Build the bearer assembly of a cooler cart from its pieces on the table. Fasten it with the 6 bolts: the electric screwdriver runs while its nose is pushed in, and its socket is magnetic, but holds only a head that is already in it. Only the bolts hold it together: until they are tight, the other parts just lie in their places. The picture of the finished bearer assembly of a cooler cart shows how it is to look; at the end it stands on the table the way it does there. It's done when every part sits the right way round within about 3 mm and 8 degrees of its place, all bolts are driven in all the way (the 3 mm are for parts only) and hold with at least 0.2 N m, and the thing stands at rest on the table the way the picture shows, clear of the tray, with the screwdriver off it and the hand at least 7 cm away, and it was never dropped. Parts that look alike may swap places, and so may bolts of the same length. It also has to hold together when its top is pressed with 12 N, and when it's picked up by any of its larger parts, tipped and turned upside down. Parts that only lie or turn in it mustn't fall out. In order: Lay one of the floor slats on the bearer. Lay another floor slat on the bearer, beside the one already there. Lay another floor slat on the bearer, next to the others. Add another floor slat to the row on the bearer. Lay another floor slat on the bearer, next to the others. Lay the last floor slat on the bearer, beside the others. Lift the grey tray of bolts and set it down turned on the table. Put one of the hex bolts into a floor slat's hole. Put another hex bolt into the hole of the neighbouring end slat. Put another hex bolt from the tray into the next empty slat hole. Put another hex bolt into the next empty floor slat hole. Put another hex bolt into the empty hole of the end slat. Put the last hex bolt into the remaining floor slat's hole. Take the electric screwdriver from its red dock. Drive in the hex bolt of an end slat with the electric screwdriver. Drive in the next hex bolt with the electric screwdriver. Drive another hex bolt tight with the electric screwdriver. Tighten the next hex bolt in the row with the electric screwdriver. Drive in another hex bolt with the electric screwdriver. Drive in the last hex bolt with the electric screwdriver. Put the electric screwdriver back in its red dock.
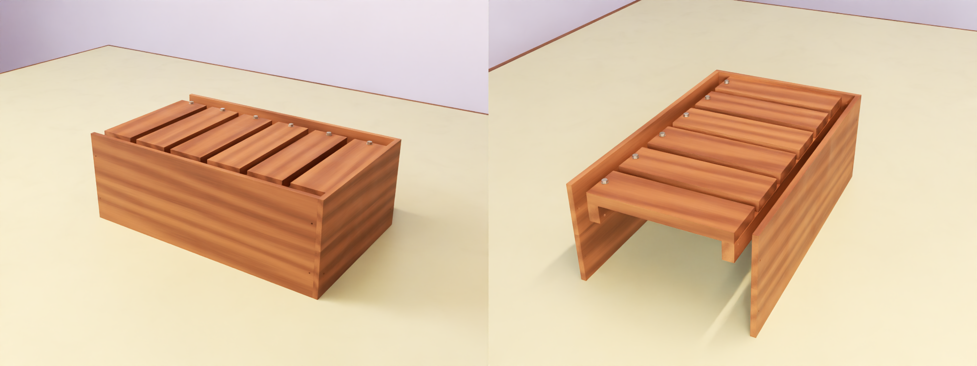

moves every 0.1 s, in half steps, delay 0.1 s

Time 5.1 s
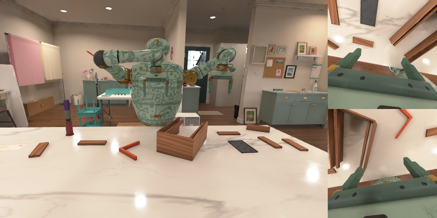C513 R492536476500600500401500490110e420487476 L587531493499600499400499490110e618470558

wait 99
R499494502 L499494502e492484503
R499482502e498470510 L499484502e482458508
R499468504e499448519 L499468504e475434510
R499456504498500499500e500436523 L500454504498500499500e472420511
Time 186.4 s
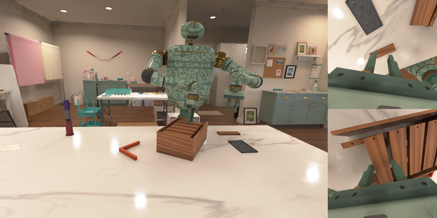C513 R544576487489596476458474413048e479508503 L612560499498600500417498556030e666515544

R499504497
R500500500
R499496502
R499480502
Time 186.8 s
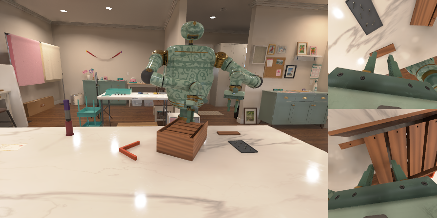C513 R544576487489597476458474413048e479508503 L611560499498600500417498556030e666515544

R501464503
R502458501
R500462500
R499476502
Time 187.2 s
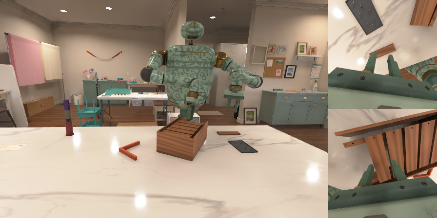C513 R544569487489596476458474413048e478504501 L611560499498600500417498556030e666515544

hold
hold
R500500500
hold
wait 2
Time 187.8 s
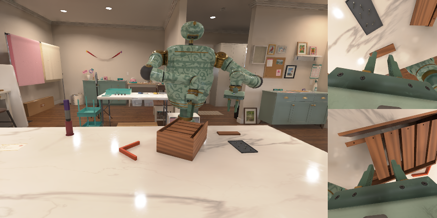C513 R544567487489597476458474413048e478503501 L611560499498600500417498556030e666515544

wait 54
R497496501 L500504504500506500500
R496492500502498501500 L503510510500514500540
R487486501504490501500 L505516515500524500540
R476484501506484500500 L505524521500536500532
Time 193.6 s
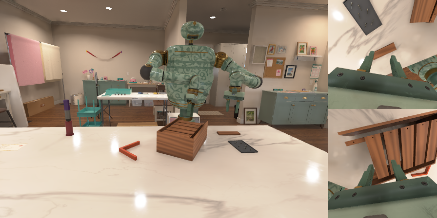C513 R542565487489597478462475411048e477502501 L612562501498600500426498567076e667516546

R459484501511474500500 L504532527500546500500
R448486501515466501500 L505540532498554499500
R437486501517460500500 L506542534498558499500
R431488501517454500500 L508542535500558500500e504526540
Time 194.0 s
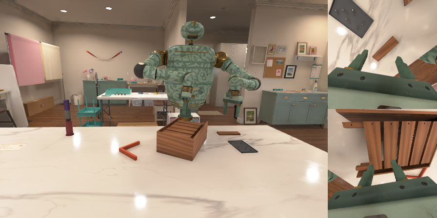C513 R532563487493599485483484403048e464500504 L614570507498600500453499588076e668521553

R428490502518452498500 L507542533500554500500
R430492503516454498500 L506542528500548500500
R439492502514462497500 L505536521500538500500
R452494503511468498500 L504530517500526500500
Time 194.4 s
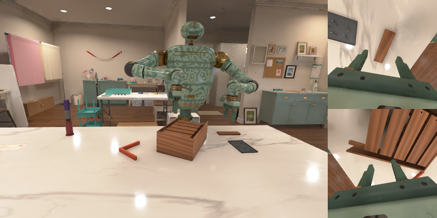C513 R517561487499600495515495401048e450498511 L615579513498600501487499599076e669525560

R465494502507476498500 L503520510500514500500
R478496502504484500500 L500514504500506500500
R489498500 L499506502
R496500499502498501500
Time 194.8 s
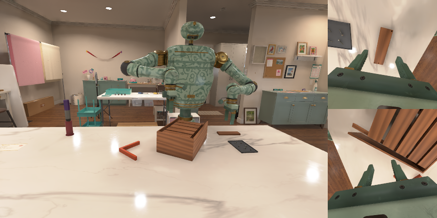C513 R512560487500600499527499404048e445497514 L615582514498600501494499600076e668526562

hold
hold
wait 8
L496508500
L489518500500500500494
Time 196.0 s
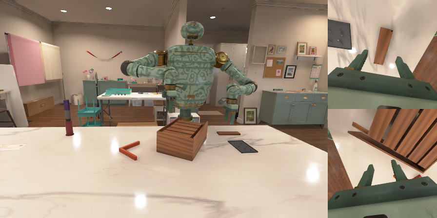C513 R512560487500600500528500404048e446497514 L615583514498600501494499600076e668526562

L485530501
L482538502
L482546502
L485550501
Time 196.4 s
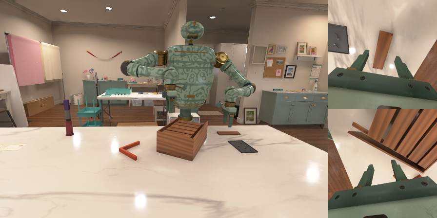C513 R512560487500600500528500404048e446497514 L612589514498600502494498600070e664531562

L489548500
L494540500498500499500
L497532501
L499524502
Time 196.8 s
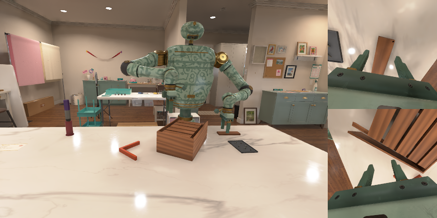C513 R512560487500600500528500404048e446497514 L610599514498600501494499600070e660534563

L500514500
L500508500
L500504500
hold
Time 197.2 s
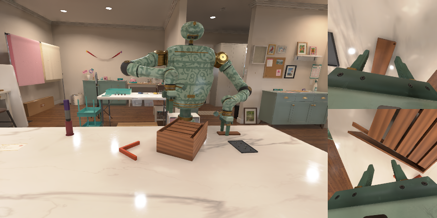C513 R512560487500600500528500404048e446497514 L610602514498600501494499600070e660535564

hold
L502500501500500500460
L502500501500500500460
L500498500500500500460
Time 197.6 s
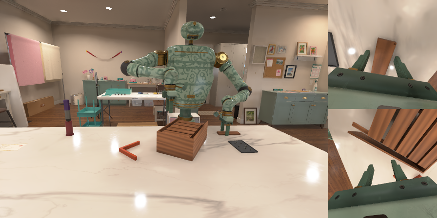C513 R512560487500600500528500404048e446497514 L610602514498600501494499600043e660535564

L500498500500500500460
L499498502500500500490
L499492502500500500490
L500482500500500500490
L500470500
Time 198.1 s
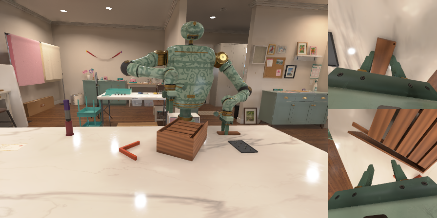C513 R512560487500600500528500404048e446497514 L610601514498600501494499600043e660534563

L500460500e507494498
L500454500
R499498502 L499456502
L500466500
